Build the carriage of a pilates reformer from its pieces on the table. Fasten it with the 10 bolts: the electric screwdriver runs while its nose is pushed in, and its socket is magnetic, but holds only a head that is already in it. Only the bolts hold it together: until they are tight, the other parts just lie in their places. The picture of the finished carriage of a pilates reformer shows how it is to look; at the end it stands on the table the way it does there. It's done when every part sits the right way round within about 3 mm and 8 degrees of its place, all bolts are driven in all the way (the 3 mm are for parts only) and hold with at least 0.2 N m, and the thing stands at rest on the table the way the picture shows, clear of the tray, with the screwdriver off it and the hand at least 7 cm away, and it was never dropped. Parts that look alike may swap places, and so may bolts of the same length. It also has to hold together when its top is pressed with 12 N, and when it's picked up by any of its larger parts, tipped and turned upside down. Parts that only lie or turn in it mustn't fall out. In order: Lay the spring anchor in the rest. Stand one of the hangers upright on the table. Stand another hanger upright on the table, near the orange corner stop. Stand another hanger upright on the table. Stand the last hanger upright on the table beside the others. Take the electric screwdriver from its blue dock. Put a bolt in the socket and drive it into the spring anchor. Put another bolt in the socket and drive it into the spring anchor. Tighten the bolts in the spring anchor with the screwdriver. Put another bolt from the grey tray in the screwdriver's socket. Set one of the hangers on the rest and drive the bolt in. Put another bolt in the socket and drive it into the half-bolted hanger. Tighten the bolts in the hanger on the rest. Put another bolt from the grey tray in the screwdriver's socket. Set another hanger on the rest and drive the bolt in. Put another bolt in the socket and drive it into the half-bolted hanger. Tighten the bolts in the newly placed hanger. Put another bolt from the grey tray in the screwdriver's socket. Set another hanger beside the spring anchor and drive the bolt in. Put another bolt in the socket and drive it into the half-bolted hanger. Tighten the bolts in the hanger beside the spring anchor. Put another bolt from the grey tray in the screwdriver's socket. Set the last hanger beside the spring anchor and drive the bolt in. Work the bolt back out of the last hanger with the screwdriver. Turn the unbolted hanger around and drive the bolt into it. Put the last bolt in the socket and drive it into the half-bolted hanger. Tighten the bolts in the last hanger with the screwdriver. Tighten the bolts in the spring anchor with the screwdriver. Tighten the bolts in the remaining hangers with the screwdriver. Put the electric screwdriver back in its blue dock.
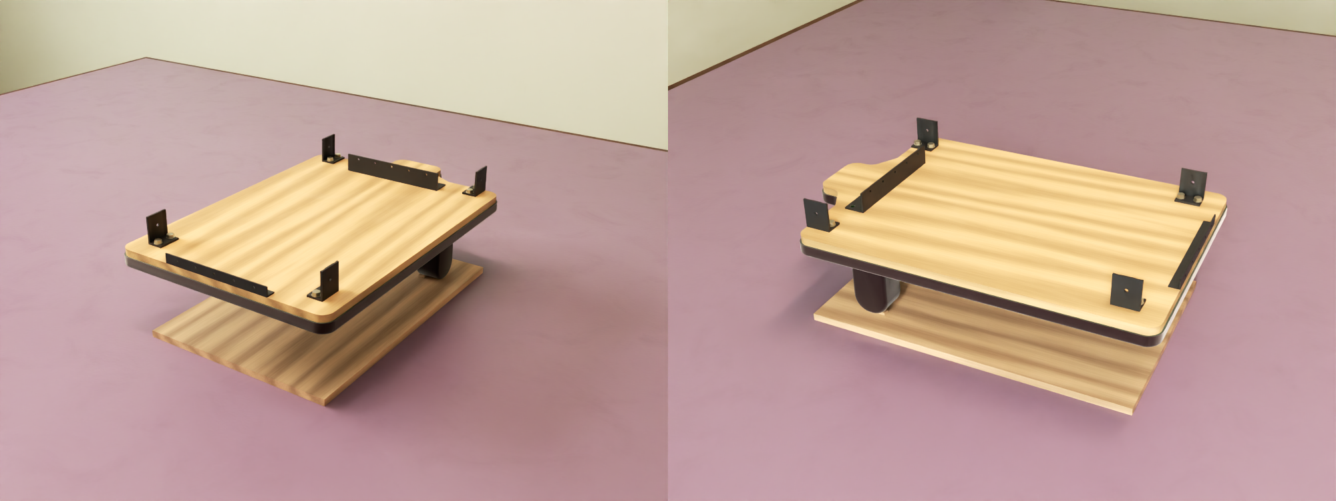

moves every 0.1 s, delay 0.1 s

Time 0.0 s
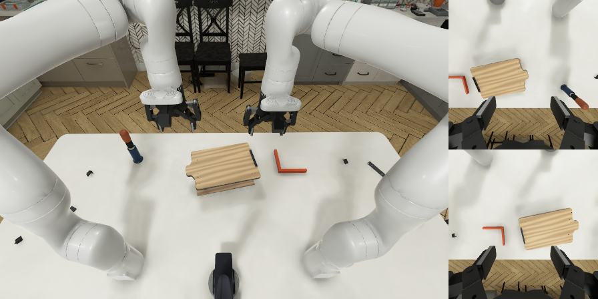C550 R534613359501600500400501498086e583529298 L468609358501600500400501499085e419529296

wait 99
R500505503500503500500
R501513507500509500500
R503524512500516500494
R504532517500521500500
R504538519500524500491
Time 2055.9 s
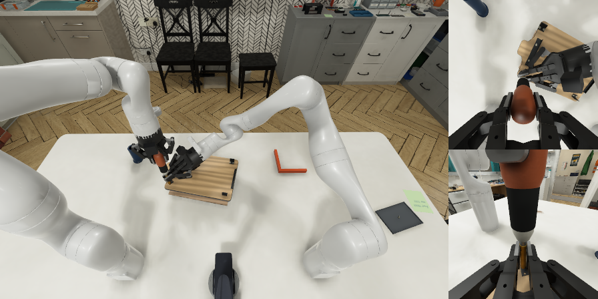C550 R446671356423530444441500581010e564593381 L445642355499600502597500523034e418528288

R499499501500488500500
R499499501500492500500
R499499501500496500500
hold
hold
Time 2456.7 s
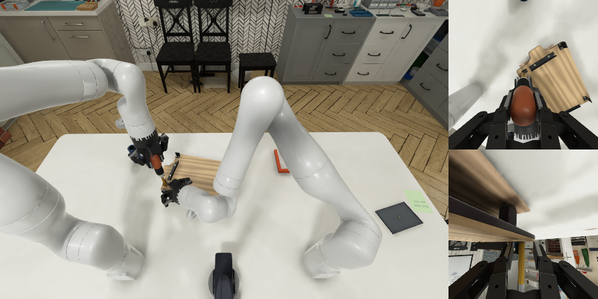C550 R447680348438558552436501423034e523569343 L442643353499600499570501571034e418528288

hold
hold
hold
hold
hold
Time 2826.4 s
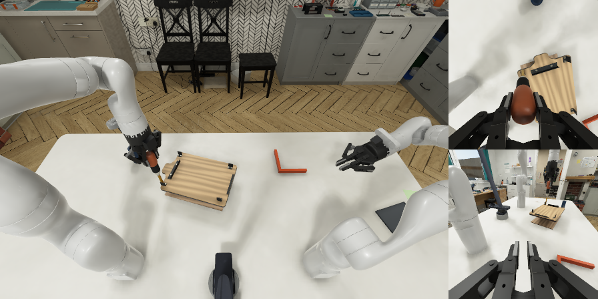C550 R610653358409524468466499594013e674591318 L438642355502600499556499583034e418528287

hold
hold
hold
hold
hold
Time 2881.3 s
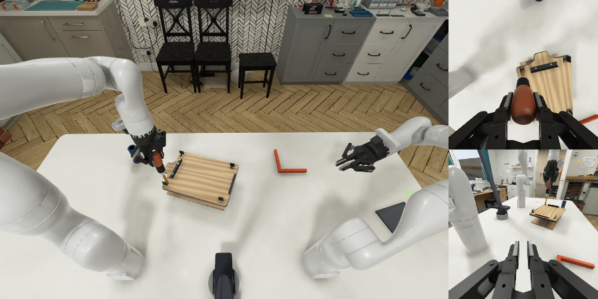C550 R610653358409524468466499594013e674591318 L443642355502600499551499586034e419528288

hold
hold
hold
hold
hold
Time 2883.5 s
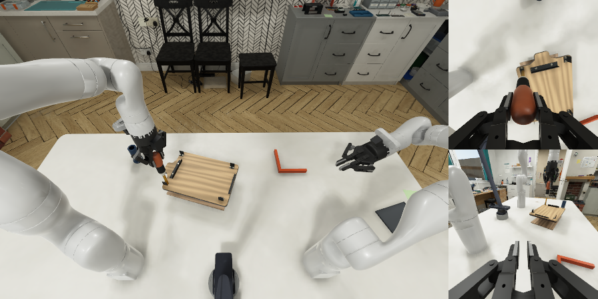C550 R610653358409524468466499594013e674591318 L443643355503600499551500586034e419528289

L500498499
L500499500
hold
hold
hold
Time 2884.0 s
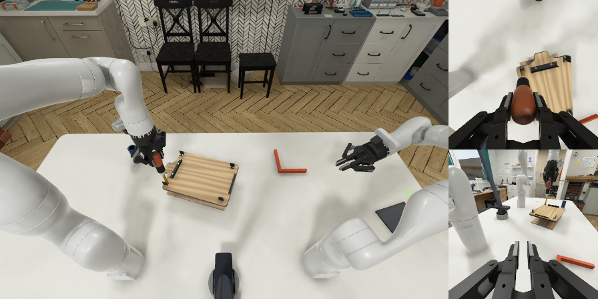C550 R610653358409524468466499594013e674591318 L443642355503600499551499586034e418528288

L500499500
hold
hold
hold
hold
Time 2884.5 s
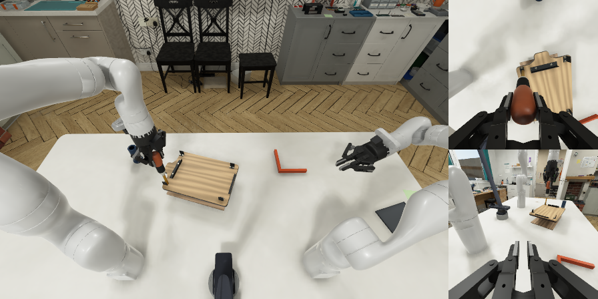C550 R610653358409524468466499594013e674591318 L443642355503600499551499586034e418528288

hold
hold
hold
hold
hold
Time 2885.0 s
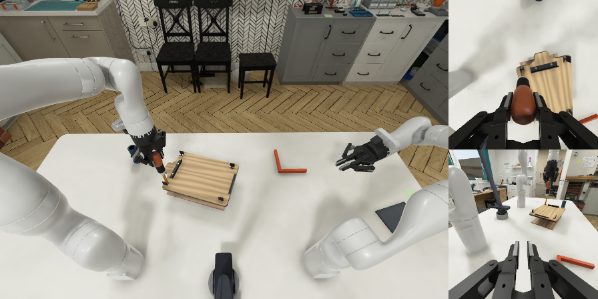C550 R610653358409524468466499594013e674591318 L443642355503600499551499586034e418528288

hold
hold
hold
hold
hold
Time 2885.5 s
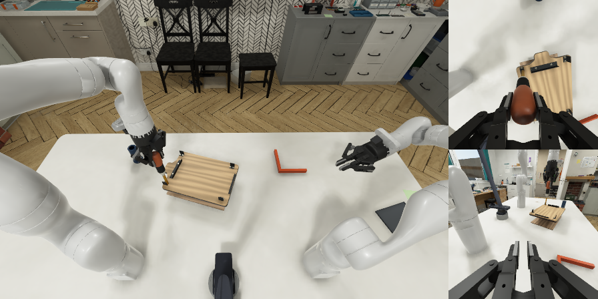C550 R610653358409524468466499594013e674591318 L443642355503600499551499586034e418528288

hold
hold
hold
hold
hold
hold
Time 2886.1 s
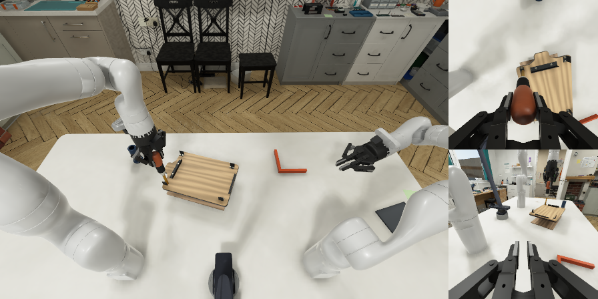C550 R610653358409524468466499594013e674591318 L443642355503600499551499586034e418528288

hold
hold
hold
hold
hold
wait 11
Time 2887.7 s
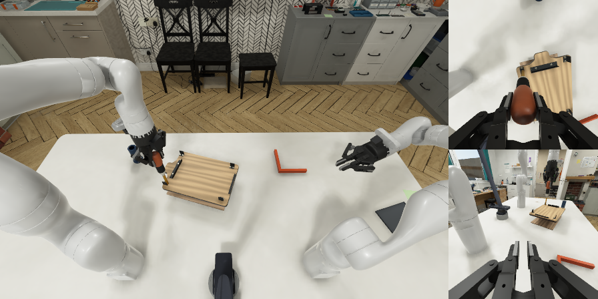C550 R610653358409524468466499594013e674591318 L443642355503600499551499586034e418528288

hold
hold
hold
hold
hold
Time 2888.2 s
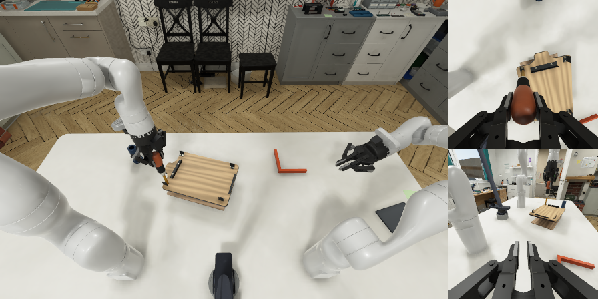C550 R610653358409524468466499594013e674591318 L443642355503600499551499586034e418528288

hold
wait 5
L500502500
L500506500
L500507500
hold
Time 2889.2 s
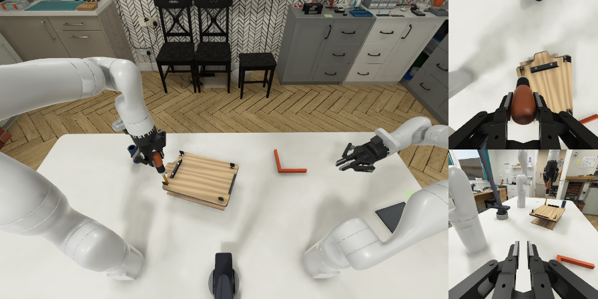C550 R610653358409524468466499594013e674591318 L443643355503600499551499586034e419528288

L500502500
L500499499
L500497499
L500497500
hold
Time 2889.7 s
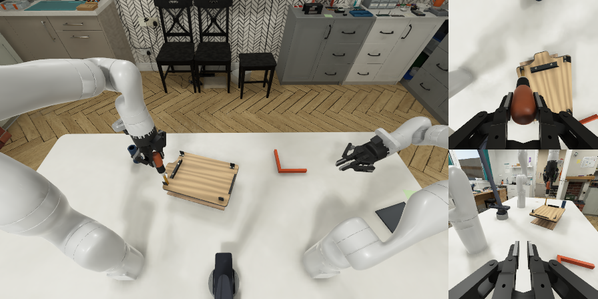C550 R610653358409524468466499594013e674591318 L443643355503600500551499586034e418528288

hold
hold
hold
hold
hold
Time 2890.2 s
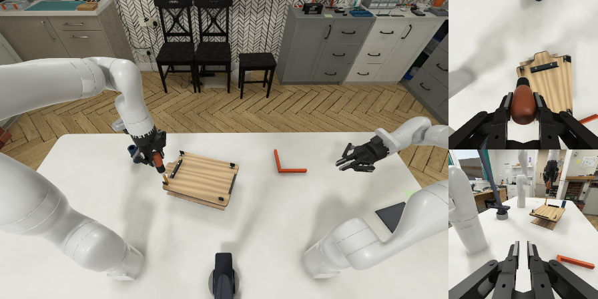C550 R610653358409524468466499594013e674591318 L443642355503600499551499586034e418528288

hold
hold
hold
hold
hold
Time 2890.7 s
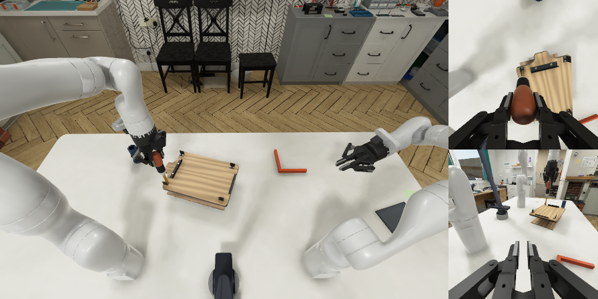C550 R610653358409524468466499594013e674591318 L443642355503600499551499586034e418528288

hold
hold
hold
hold
hold
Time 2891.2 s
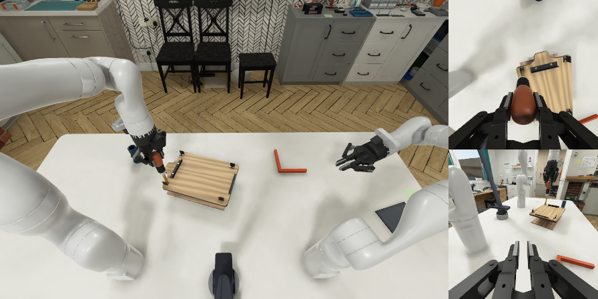C550 R610653358409524468466499594013e674591318 L443642355503600499551499586034e418528288

hold
hold
hold
hold
hold
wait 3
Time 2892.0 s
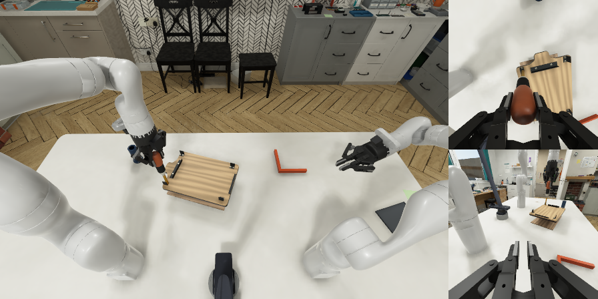C550 R610653358409524468466499594013e674591318 L443642355503600499551499586034e418528288

L501502500
L501506500
L500507500
hold
L500502500
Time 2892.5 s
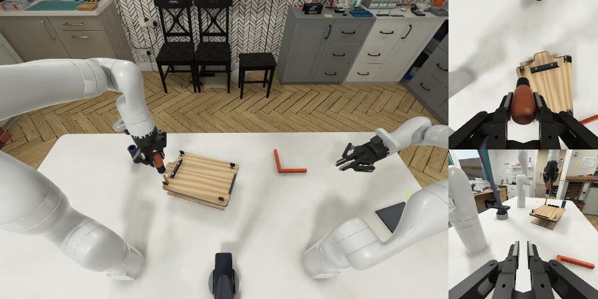C550 R610653358409524468466499594013e674591318 L443643355502600499551499586034e419528289

L500499500
L500498499
L500498499
hold
hold
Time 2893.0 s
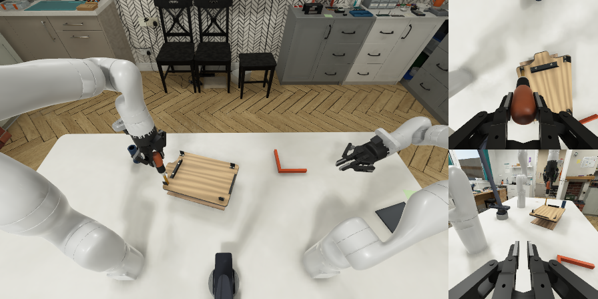C550 R610653358409524468466499594013e674591318 L443643355503600500550499586034e418528288

hold
hold
hold
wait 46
L501503500
L502507500500500501500
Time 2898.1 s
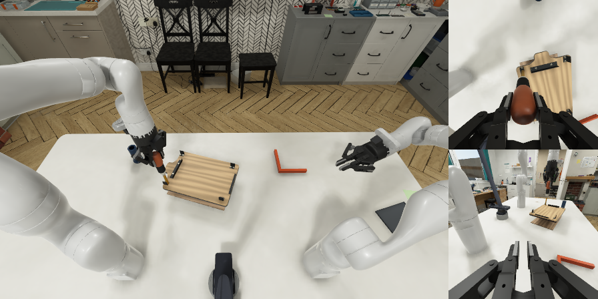C550 R610653358409524468466499594013e674591318 L443642355503600500551499586034e418528288

L502507499
hold
L500501499
L500498499
L500497499
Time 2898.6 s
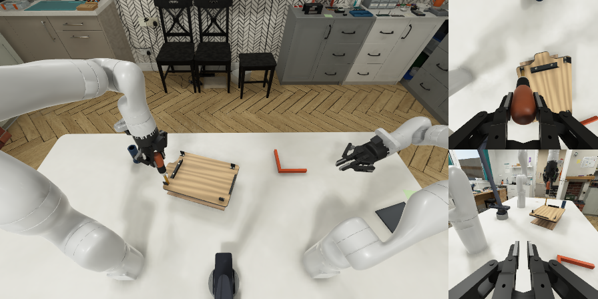C550 R610653358409524468466499594013e674591318 L444643355502600500550499587034e419528288

L500497500
L500497500
hold
hold
hold
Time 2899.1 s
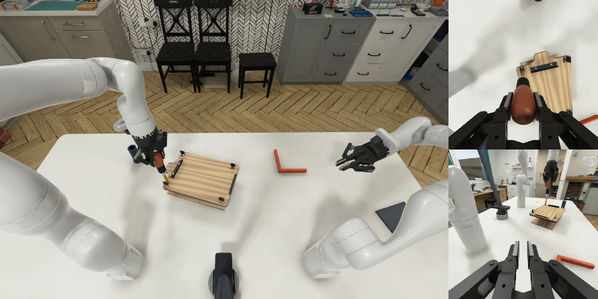C550 R610653358409524468466499594013e674591318 L443642354502600500551499586034e418528288

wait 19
L500501500
L500504500
L500507500
hold
L500503499
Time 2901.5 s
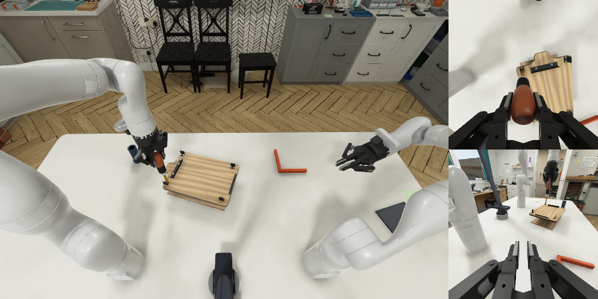C550 R610653358409524468466499594013e674591318 L444643355502600500550499587034e419528288

L500500499
L500498499
L500498500
hold
hold
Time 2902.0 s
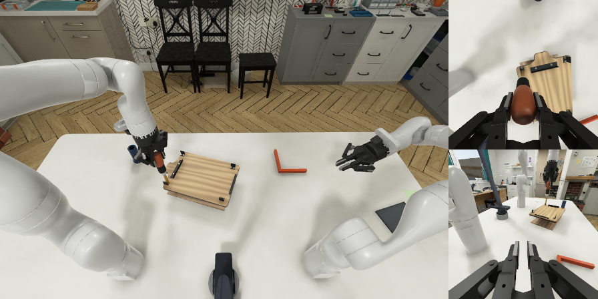C550 R610653358409524468466499594013e674591318 L444643355502600500550499586034e419528288

hold
L500499499
hold
hold
hold
hold
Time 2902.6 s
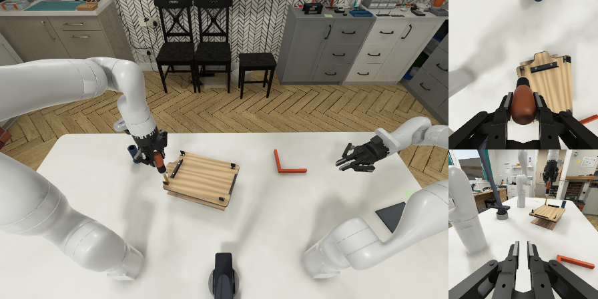C550 R610653358409524468466499594013e674591318 L444642354502600500551499586034e418528288

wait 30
L501499500500499500500
L501499500500497500500
L501499500500496500500
L501498500499496500500
L500497500
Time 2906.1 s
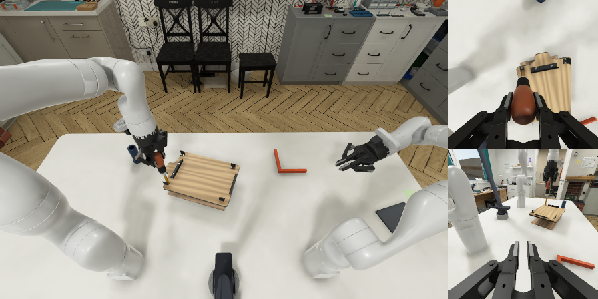C550 R610653358409524468466499594013e674591318 L444642354501600500547499588034e418528288

L500496500500501499500
L500495501
L500495501500499500500
L499497500500497501500
L500498500
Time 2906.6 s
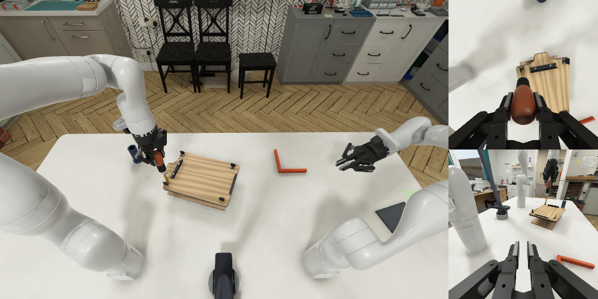C550 R610653358409524468466499594013e674591318 L444641354502600500546499589034e418528288

hold
hold
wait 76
L498499501
L494500501
L492500501
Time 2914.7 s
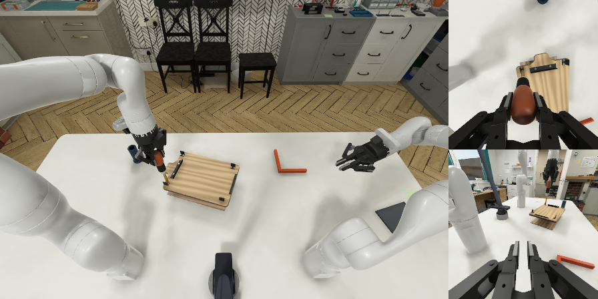C550 R610653358409524468466499594013e674591318 L444641354501600500545499589034e418528287

L493501500
L495501500
L497501500
L499501500
hold
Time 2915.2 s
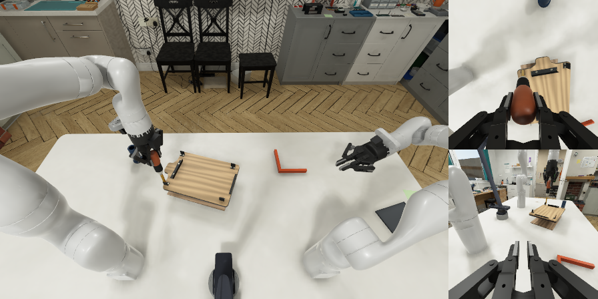C550 R610653358409524468466499594013e674591318 L441641355501600500545499590034e418528287

L501500499
hold
L501500500
L501501501
hold
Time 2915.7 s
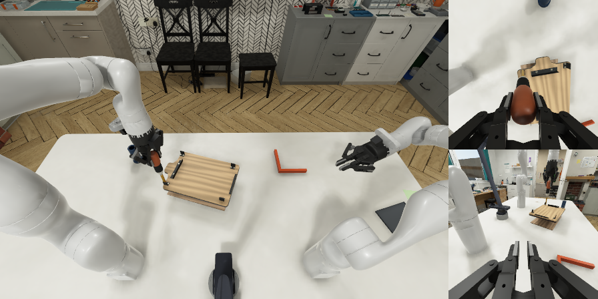C550 R610653358409524468466499594013e674591318 L441642355501600500545499590034e418528287

L500501500
L500503500
L500506500
L500507500
hold
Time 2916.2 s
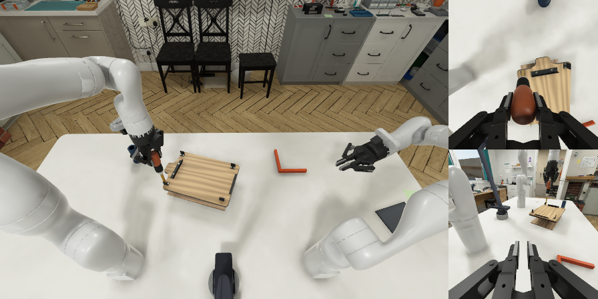C550 R610653358409524468466499594013e674591318 L441642355501600500545500590034e419528288

L500503500
L501500500
L501499500
L500498500
hold
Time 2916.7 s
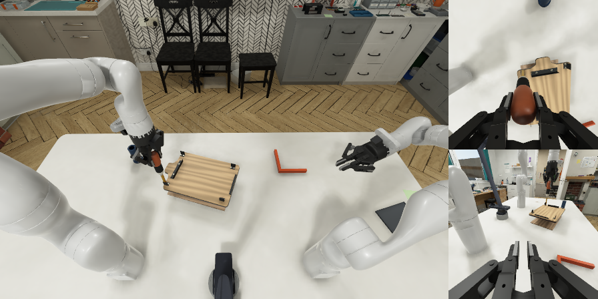C550 R610653358409524468466499594013e674591318 L441643355501600500544500590034e418528288

hold
hold
hold
hold
hold
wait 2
